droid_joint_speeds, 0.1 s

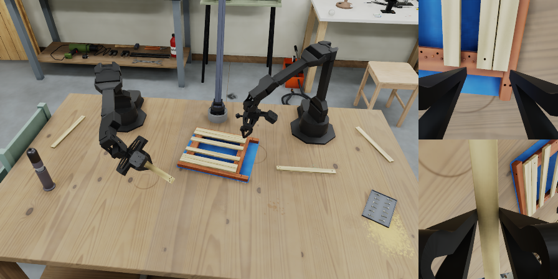R joints 16 31 70 35 87 -41, 488 -227 128, -27 51 -82, -72 46 52, 21. L joints 66 3 116 3 56 -35, 198 142 74, -1 -10 -99, -99 16 -1, 46. Camera 1300 84 1005, -74 -7 -66, -10 100 0

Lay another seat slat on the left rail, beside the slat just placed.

[0.10, -0.02, 0.00, 0.85, 0.13, 1.16, 0.75, -0.27, -0.15, -0.21, 0.59, -0.37, -0.23, 0.30]
